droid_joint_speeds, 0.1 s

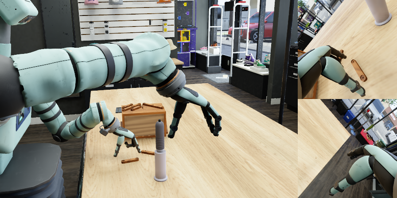R joints 102 93 -80 109 -117 74 -156, 544 -330 296, 0 0 -100, 100 0 0, 81, tips 13 -10 103, 18 89 104, 3 89 105. L joints 24 21 -30 126 42 -125 91, 434 131 38, 0 0 -100, -99 -13 0, 59, tips 12 10 103, 13 -87 104, 5 -37 62. Torso joints 202. Base. Camera 348 -906 543, 16 95 -27, 98 -18 -3

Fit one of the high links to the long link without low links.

[0.00, 0.00, 0.00, 0.00, 0.00, 0.00, 0.00, 0.00, 0.000, 0.000, 0.000, 0.000, 0.000, 0.000, 0.000, 0.000, 0.000, 0.02, 0.01, -0.04, -0.06, -0.04, 0.08, 0.00, 0.27, 0.000, -0.011, -0.003, 0.000, 0.000, 0.000, 0.000, 0.000, 0.000, 0.000, 0.000, 0.000, 0.00]
